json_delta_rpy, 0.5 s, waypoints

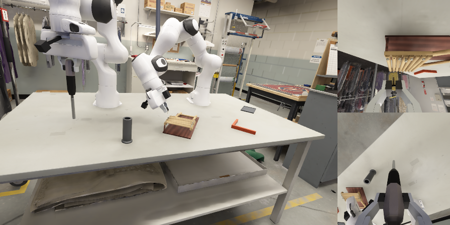R 577 -508 308, 0 0 -100, -61 -79 0, 27. L 503 -113 119, 35 47 -81, -80 60 0, 6. Camera 1293 -425 406, -87 36 -33, 35 93 10

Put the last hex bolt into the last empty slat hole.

{"right": {"position": {"x": -0.2, "y": -0.1, "z": 0.9}, "grip": 0.00}, "left": {"position": {"x": -2.7, "y": -0.2, "z": -29.2}, "grip": 0.05}}
